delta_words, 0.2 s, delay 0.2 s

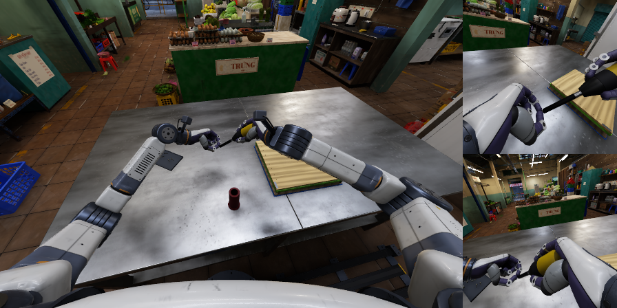R 32 371 427, -67 69 26, 24 -14 96, 27, tips 15 24 124, 24 66 125, 6 66 125, -10 43 56, -22 42 51. L -52 470 458, 71 66 -25, -28 -6 -96, 0, tips 18 -40 105, 19 -54 107, 7 -45 64, -10 -42 57, -21 -41 52. Base. Head 0 48. Camera 597, 0 74 67, 100 0 0

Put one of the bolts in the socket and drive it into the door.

R left 1 near 1 tipaway 0 close 15t504529490i498487496m501488495r500500500l501499501 L right 1 up 1 near 4 tipaway 0 open 1t501497499i501503498m500500501r500500500l501501501 B500500500
